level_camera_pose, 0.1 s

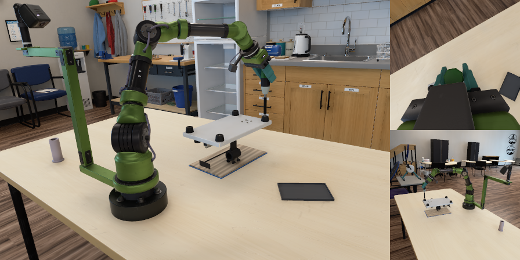R 260 193 1138, 54 78 31, 50 0 -87, 36. Camera 1258, -2 32 95, 100 6 0
R565548534554578531550500413036

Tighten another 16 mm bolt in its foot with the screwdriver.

R565549535554579531550500413026
